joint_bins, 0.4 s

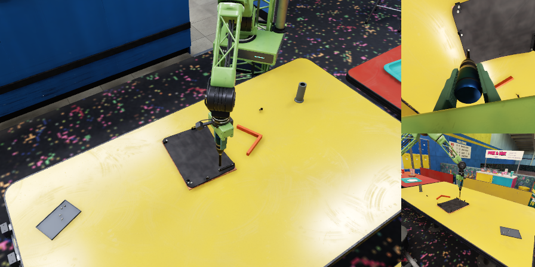R joints -10 44 91 0 45 53, 916 146 946, 0 0 -100, -69 -73 0, 36. Torso joints 630. Base. Camera 1764 400 1971, -63 -25 -73, -34 94 -3

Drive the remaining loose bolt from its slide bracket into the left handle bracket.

128 128 129 128 126 128 0 128 128 128 128
